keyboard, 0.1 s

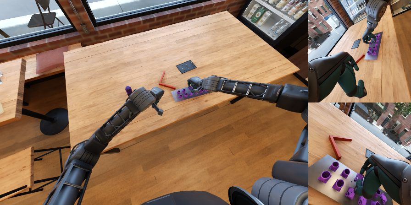R 266 665 413, -1 100 0, -28 0 96, 8, tips 18 31 106, 18 64 108, 7 44 67, -10 42 59. L 21 556 256, 0 100 0, -51 0 -86, 20, tips 17 -22 106, 17 -71 108, 6 -44 74, -10 -40 66. Base. Head -15 66. Camera 699, 0 91 41, 100 0 0

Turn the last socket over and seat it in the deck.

R> f5 x8
